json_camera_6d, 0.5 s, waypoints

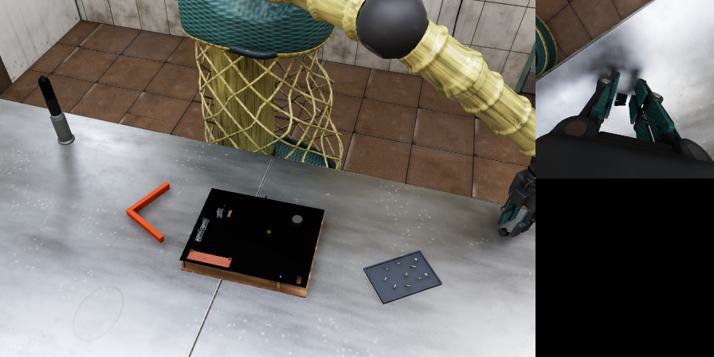R 594 105 1231, -1 69 72, 46 65 -61, 27. Base. Camera 1762, 0 -69 -73
{"arm": {"position": [0.594, 0.105, 1.231], "rotation": [0.888, -0.327, 0.323, 0.460, 0.645, -0.610], "gripper": 0.027}, "base": [0.000, 0.000, 0.000]}

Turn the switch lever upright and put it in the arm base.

{"arm": {"position": [0.593, 0.111, 1.238], "rotation": [0.888, -0.328, 0.322, 0.460, 0.644, -0.611], "gripper": 0.027}, "base": [0.000, 0.000, 0.000]}
